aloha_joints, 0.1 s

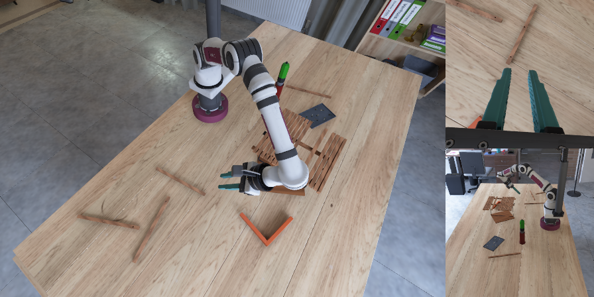R joints 31 53 66 -64 110 -88, 292 -312 150, -62 -18 -76, -42 90 14, 24. Camera 410 -489 725, -28 41 -87, 82 57 0
[0.546, 0.929, 1.151, -1.114, 1.922, -1.532, 0.30]

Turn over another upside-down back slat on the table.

[0.589, 1.094, 1.043, -1.209, 1.999, -1.432, 0.30]
